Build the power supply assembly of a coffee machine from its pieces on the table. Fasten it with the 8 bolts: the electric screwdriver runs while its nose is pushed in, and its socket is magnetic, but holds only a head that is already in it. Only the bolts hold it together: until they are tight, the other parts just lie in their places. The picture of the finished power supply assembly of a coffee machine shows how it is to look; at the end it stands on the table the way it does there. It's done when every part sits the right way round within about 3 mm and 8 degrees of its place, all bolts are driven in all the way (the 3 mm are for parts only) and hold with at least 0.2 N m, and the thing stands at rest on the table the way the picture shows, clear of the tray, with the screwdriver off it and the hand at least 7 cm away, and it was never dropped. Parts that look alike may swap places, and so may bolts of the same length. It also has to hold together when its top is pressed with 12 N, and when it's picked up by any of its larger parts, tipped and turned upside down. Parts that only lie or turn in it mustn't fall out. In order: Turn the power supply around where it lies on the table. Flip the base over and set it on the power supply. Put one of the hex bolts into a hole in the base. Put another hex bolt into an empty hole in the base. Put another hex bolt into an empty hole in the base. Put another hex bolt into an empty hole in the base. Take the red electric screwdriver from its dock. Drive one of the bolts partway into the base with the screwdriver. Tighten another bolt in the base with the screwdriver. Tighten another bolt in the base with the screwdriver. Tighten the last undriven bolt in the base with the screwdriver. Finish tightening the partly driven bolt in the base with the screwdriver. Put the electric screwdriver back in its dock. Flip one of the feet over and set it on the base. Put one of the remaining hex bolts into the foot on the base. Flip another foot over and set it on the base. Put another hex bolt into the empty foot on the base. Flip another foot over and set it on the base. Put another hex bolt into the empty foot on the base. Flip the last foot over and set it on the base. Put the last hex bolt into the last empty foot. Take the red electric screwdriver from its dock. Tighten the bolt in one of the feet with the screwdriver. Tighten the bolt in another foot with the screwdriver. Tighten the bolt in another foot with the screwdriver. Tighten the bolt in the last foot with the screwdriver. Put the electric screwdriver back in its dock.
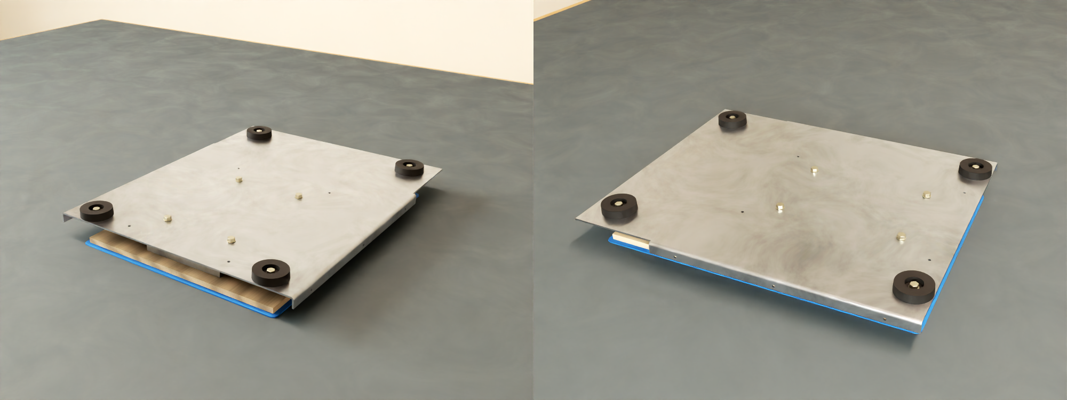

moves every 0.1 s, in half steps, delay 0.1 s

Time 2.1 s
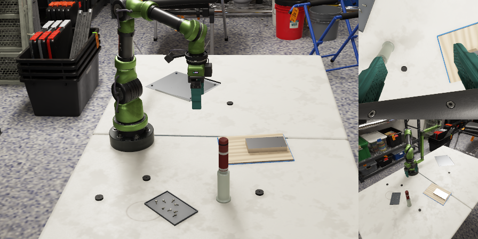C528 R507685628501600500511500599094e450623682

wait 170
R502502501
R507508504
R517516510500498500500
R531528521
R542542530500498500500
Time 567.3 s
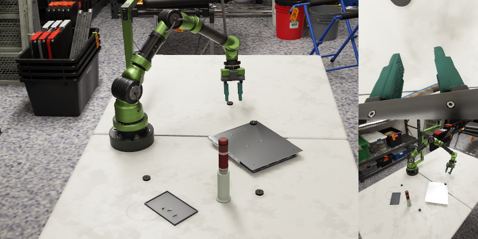C528 R545743743502594465600500506044e485649730

R492500525468484496500e499532534
R495500526470484496500
R497500528469484494500e498538536
R497500526469484492500e498540532
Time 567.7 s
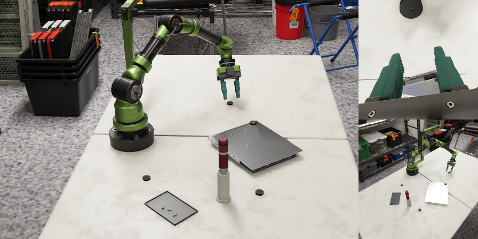C528 R544743749510582444598500518044e485657738

R497498526469484492500e496542532
R499496527471486492500
R499498527473486491500e494544531
R500504521477488492500
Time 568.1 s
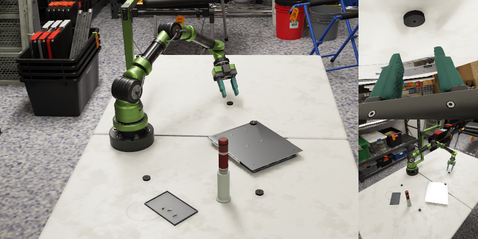C528 R544742755522566428596500529044e484666746

R500510515484492494500e506532513
R500516508491496498500
R501516502
R500510500
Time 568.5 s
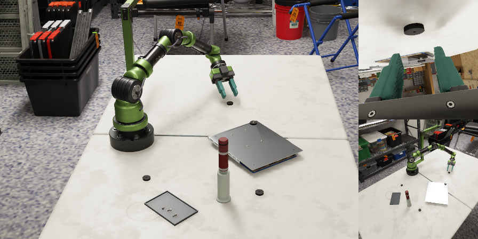C528 R544745757528557423594500534044e484674749

hold
hold
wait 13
R500504500e507502496
R500512500
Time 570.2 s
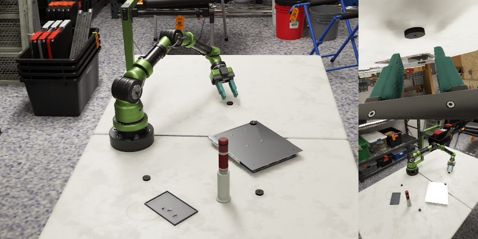C528 R544745757528558423594500534044e484674749

R500520500e513512496
R501526502
R502522499500500500496e517516493
R502516499
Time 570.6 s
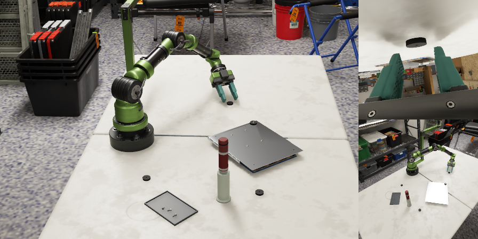C528 R544749757528557423594501534044e487677749

R501510498
hold
hold
R500500500500500500496
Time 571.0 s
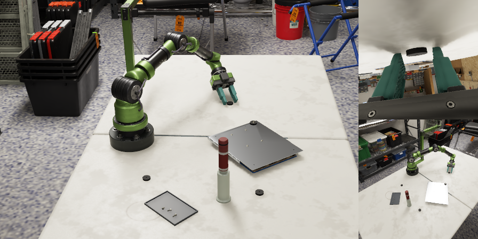C528 R544752757528558423594500534040e489678748

hold
R500500500500500500496
hold
R500500500500500500496
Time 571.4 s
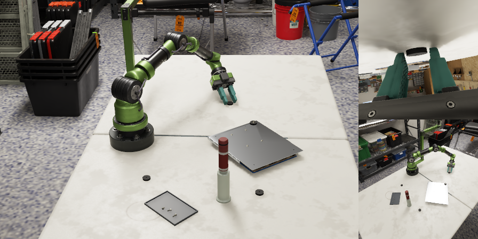C528 R544752757528558423594500534032e489678748

hold
R500500500500500500496
hold
R500500500500500500496
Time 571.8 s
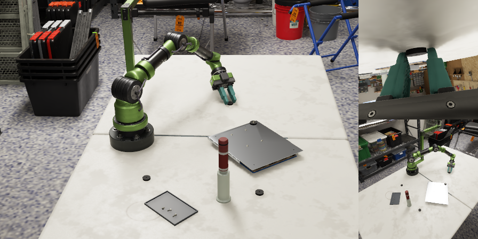C528 R544752757528558423594500534027e489678748

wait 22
R500498500
R500488500e506492492
R498478499
R499474496504502505500e511476480
R500474494508502512500
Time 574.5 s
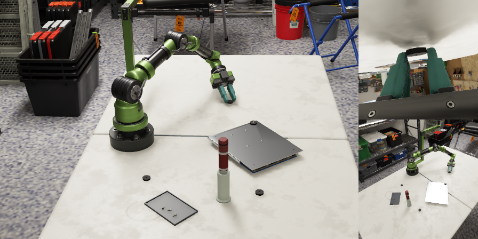C528 R544749757528558423594500535027e489676747

R501486489514504519500
R503500487519506524500
R506506484524506527500
R505504482526506526500
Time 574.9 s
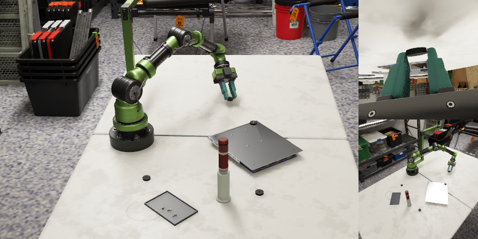C528 R544746755517568429594510532027e494671740

R503504482525506524500
R503504482527506524500
R503504482529506521500
R506502484530508519500
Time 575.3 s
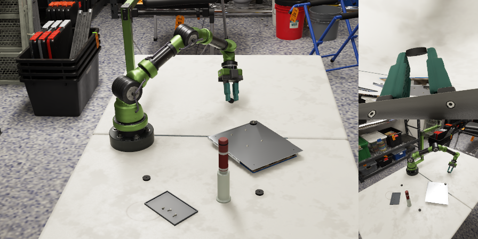C528 R545747751498585447592522531027e501665726

R506500486530508517500
R506500486531508514500
R506500484533508514500
R508500485534510511500
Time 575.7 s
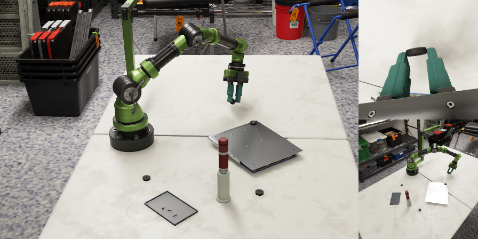C528 R546747748487593466592525532027e505662717

R509502487533510507500
R511502487533512505500
R512500484532514504500
R510498483534514501500
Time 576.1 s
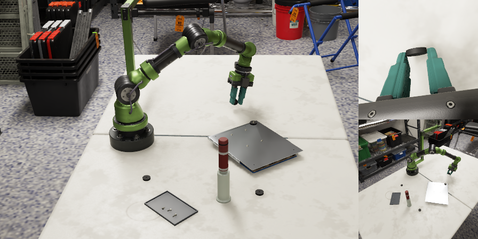C528 R548747745479597492593522530027e507658703

R510498485533514499500
R512498484531516498500
R512496484530518496500
R514496484529520494500
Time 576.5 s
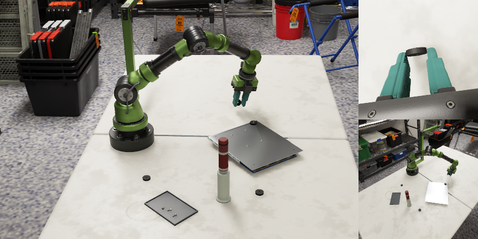C528 R551747741481596518596515524027e507656689

R516496483527522492500
R514496484525522491500
R513500486520520490500
R511508489516516491500
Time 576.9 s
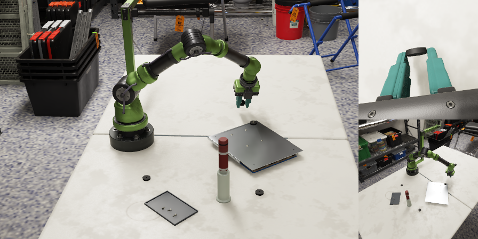C528 R554746737491591540599505510027e505654676

R504520493509510495500
R499530498
R498526501
R498518501
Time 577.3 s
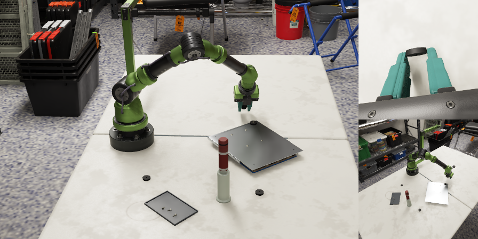C528 R556750736499588548600501502027e504656671

R499512498
R501508498500500500514
R502502499500500500511
R502500499
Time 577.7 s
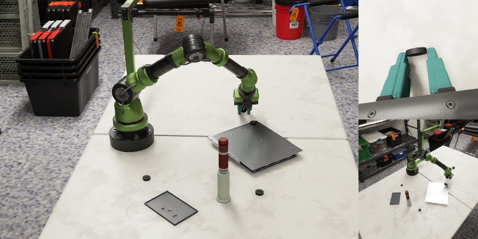C528 R555753736499588548600501502027e506657671

hold
hold
hold
hold
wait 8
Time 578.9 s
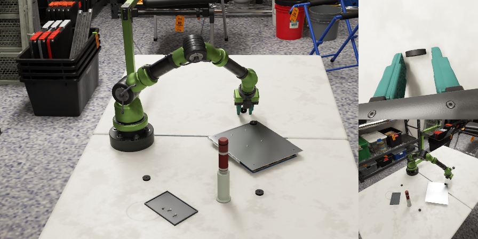C528 R556753736499588548600501502038e506657671

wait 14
R500500500498500499500
R501500502493500498500
R501500502485500500500
R499502504477500500500
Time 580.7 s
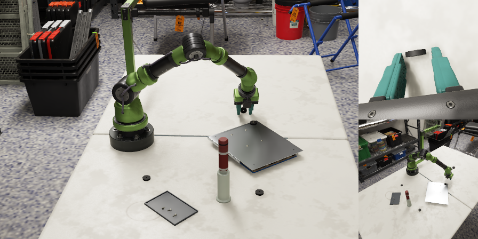C528 R556753736499590544600500502038e505656672

R497502505471500500500e496482559
R497502505466500499500
R500502506464500498500
R500500506464500498500
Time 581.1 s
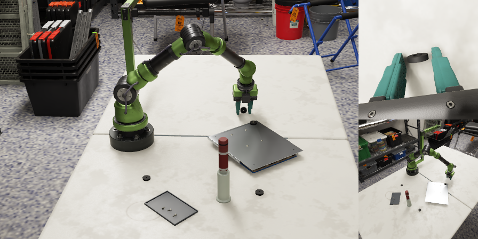C528 R555754737499597522600500502038e505653685

R502498506462500498500
R502498506462502498500
R499500504465502499500
R499500504465500499500
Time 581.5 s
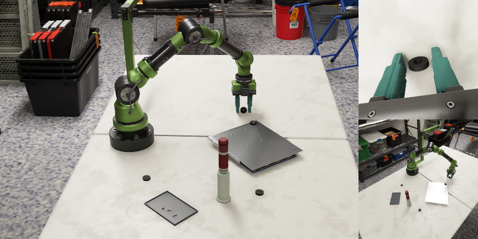C528 R555753738500600494600500501038e503652702

R501498504465500499500
R502498506464500498500
R500500506468500498500
R498500507475500499500
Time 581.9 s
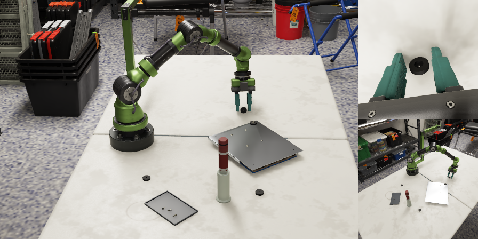C528 R555753739500595468600500501038e503658716

R499500504481500499500
R499500502487500499500
R500500500494500500500
hold
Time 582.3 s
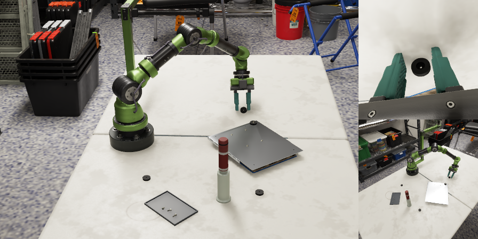C528 R555753740500590456600500501037e502663723

hold
R500500500500500500496
hold
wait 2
R500500500500500500496
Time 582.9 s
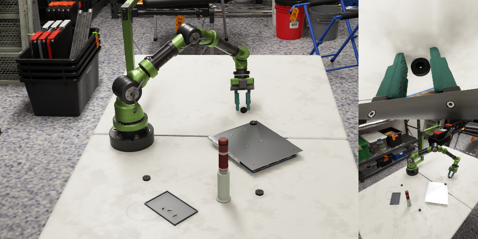C528 R555753740500590456600500501034e502663724

hold
R500500500500500500496
hold
R500500500500500500496
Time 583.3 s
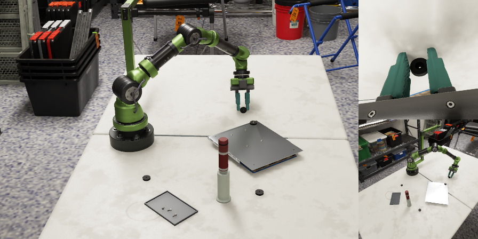C528 R555753740500590456600500501027e502663724

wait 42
R500496500
R500488500
R501476498502500499500
R506460490506502500500
R511448478515506502500e498462455
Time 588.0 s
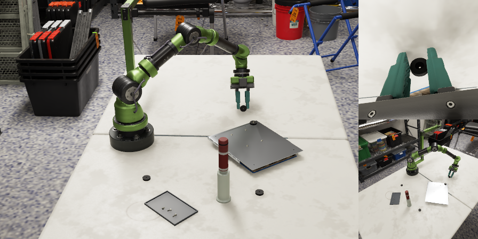C528 R555750740501590456600500501027e501661723

R515446463525510501500
R520450451531512500500
R520448447533512499500
R520446447534512497500
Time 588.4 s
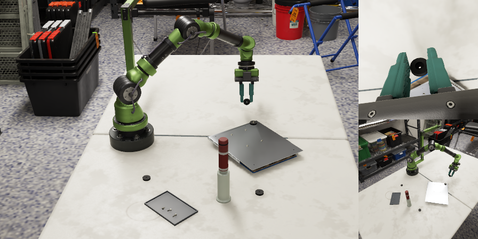C528 R558739732498596472600500494027e500651710

R520450451532512497500
R517458458529512498500
R515470465522510498500
R516480467520508497500
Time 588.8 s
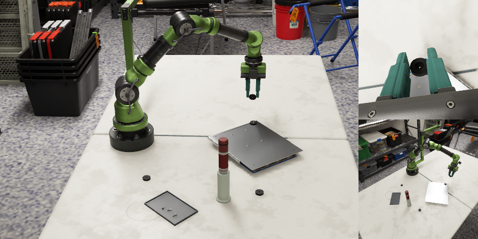C528 R563728721499600497599500485027e496643695

R518492453522508496500
R523498440528510494500
R525498433531512493500
R526498428533512493500
